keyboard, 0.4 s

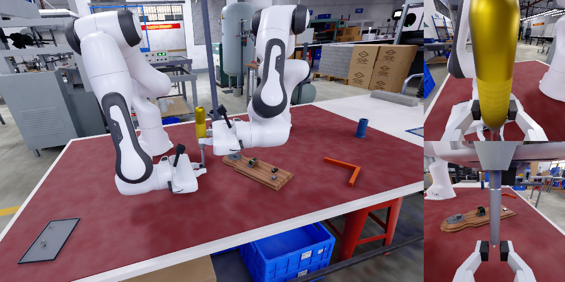R -61 425 648, 96 0 27, 27 0 -96, 15. L -48 303 650, -100 -1 -2, -2 0 100, 33. Camera 519, -2 44 90, 100 6 0

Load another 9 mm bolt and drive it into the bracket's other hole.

R> d1 r3 w2 L> d10 r3 w5 x33
